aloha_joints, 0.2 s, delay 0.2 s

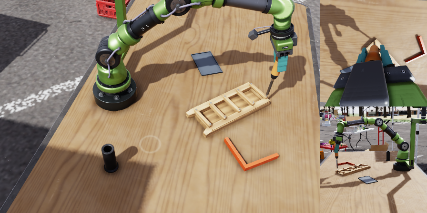R joints -10 42 2 56 -24 80 -25, 584 112 200, 24 5 -97, 23 -97 1, 39. Camera 374 -795 888, -16 65 -74, 97 24 1
[-0.167, 0.735, 0.039, 0.978, -0.417, 1.388, -0.434, 0.41]

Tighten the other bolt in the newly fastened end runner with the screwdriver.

[-0.164, 0.735, 0.042, 0.993, -0.410, 1.369, -0.429, 0.31]
